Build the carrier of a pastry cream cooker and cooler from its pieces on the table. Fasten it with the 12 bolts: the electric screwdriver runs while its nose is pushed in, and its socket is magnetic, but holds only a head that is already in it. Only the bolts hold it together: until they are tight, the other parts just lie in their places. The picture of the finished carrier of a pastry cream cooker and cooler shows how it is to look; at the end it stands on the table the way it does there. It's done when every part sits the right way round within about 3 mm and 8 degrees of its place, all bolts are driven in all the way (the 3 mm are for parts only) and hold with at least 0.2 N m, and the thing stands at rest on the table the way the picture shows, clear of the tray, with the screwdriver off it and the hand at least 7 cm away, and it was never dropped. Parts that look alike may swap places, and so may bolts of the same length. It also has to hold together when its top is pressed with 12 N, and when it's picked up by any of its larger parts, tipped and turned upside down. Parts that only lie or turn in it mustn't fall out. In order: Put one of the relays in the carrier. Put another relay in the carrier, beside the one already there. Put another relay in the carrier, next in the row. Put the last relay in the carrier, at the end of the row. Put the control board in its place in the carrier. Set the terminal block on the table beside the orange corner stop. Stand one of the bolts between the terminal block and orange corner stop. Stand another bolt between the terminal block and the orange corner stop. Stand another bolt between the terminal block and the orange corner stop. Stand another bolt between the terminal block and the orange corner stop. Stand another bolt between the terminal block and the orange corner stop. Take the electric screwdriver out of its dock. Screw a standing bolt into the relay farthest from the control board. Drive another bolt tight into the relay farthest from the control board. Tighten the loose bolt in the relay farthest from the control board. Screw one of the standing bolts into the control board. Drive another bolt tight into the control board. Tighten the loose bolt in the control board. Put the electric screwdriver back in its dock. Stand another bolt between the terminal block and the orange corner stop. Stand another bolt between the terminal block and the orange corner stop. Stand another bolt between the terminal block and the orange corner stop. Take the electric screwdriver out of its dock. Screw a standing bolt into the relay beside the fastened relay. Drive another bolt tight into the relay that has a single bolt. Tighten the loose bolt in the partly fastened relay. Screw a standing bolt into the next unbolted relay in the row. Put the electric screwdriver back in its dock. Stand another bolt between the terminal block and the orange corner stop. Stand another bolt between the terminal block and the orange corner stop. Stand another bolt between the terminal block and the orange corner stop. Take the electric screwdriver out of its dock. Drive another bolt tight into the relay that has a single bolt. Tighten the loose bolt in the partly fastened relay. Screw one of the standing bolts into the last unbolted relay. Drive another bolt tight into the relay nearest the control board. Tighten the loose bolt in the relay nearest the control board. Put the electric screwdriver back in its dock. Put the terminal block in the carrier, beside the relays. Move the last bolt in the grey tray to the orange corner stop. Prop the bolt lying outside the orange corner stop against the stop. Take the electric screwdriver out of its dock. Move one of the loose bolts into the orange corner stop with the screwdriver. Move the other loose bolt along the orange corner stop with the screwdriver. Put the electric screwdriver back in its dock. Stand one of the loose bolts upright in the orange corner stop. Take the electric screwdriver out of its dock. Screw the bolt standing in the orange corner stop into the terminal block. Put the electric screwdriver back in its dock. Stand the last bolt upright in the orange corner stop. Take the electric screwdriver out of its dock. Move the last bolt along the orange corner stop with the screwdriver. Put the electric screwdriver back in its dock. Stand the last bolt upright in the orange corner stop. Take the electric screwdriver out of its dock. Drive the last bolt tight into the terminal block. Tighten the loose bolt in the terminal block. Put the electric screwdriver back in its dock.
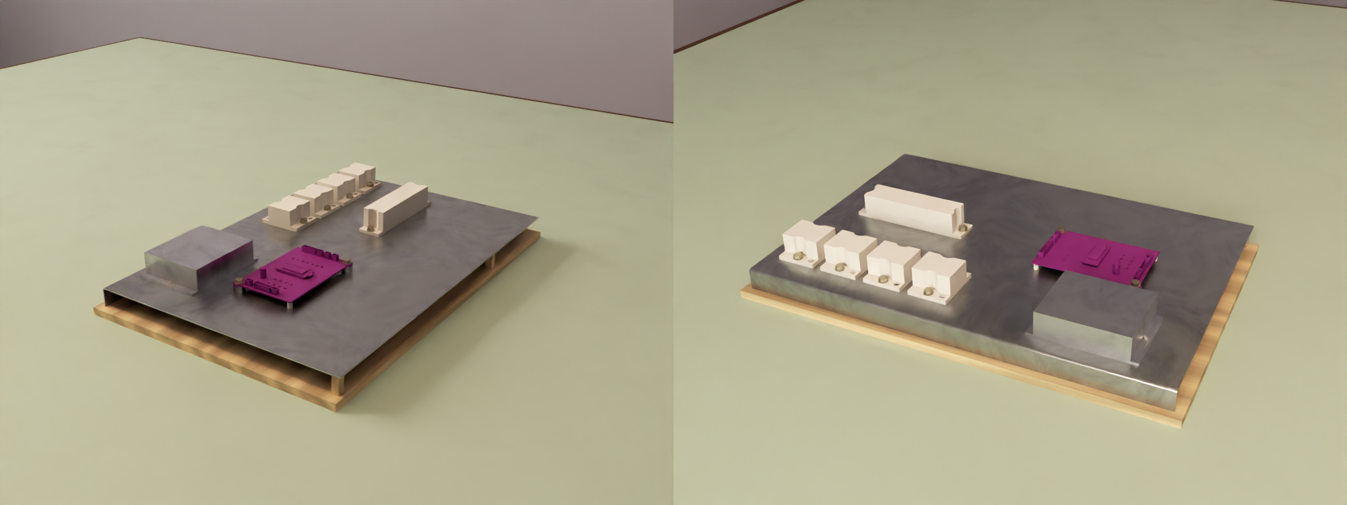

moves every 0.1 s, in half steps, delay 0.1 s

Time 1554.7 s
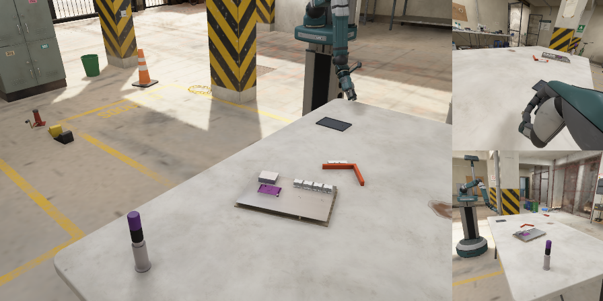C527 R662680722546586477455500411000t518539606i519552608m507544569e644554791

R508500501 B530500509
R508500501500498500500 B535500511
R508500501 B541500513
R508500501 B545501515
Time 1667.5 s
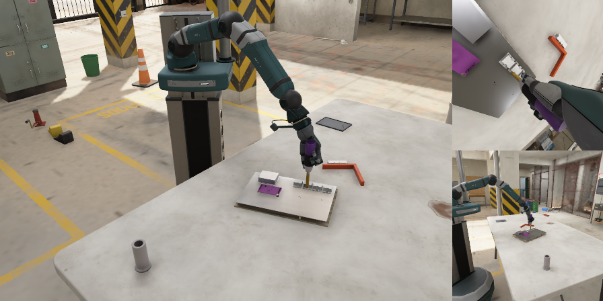C527 R569659526502551414565564540000t572592578i522552586m505543572e504557609

hold
hold
R496510498
hold
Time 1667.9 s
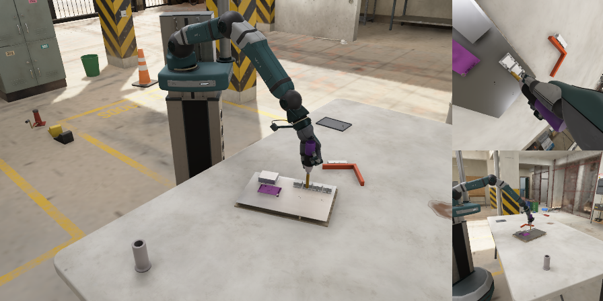C527 R569659526502551414565564540000t572592578i522552586m505543572e505557609

hold
Rm501501494
hold
hold
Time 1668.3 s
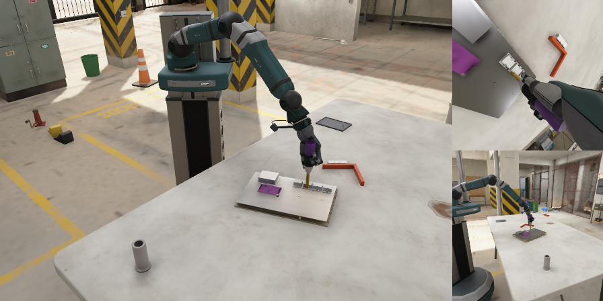C527 R569659526502551414565564540000t572592578i522552586m505542572e505557609

hold
hold
hold
R496508498
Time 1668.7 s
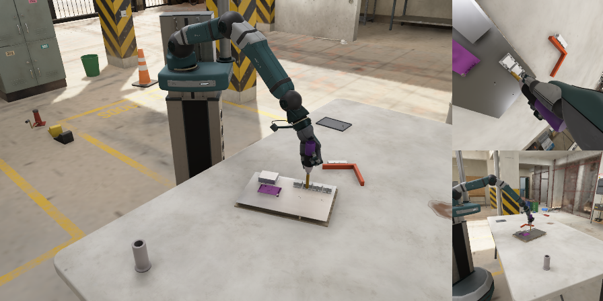C527 R569659526502551414565564540000t572592578i522552586m505542572e505558609

R496510498
hold
hold
hold
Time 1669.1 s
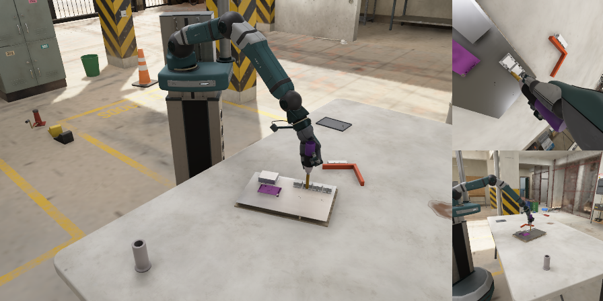C527 R569659526502551414565564540000t572592578i522552585m505542572e505558609

hold
hold
hold
hold
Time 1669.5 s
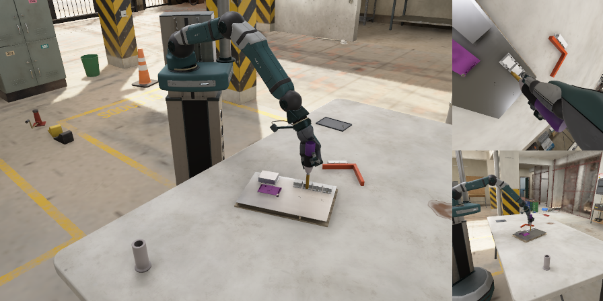C527 R569659526502551414565564540000t572592579i522552586m505542573e505558609

hold
Ri500498495
hold
hold
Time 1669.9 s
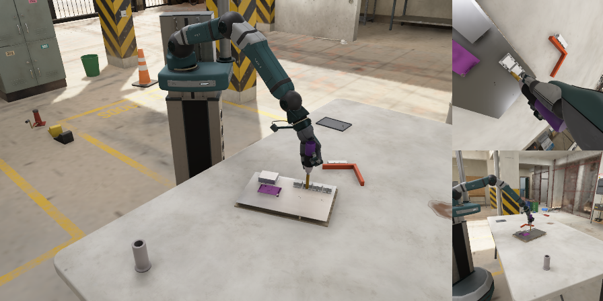C527 R569659526502551414565564540000t572592579i522552586m505542572e505558609

hold
hold
hold
hold
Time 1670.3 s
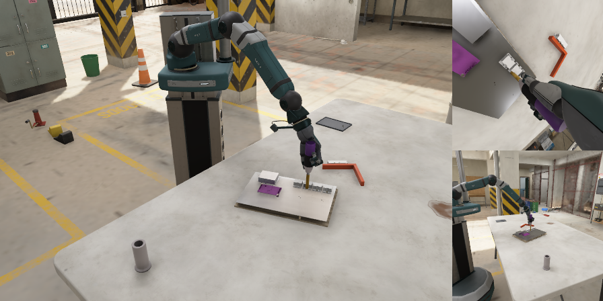C527 R569660526502551414565564540000t572592578i522552585m505542572e505558609

hold
hold
hold
hold
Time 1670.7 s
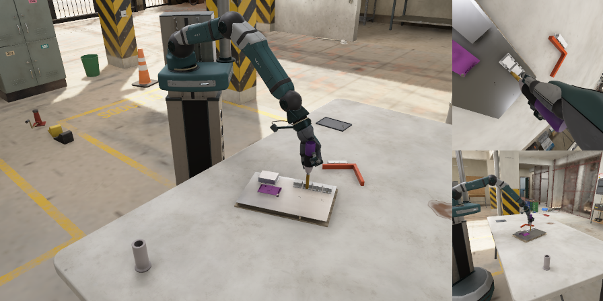C527 R569660526502551414565564540000t572592578i522552585m505542572e505558609

hold
hold
hold
hold
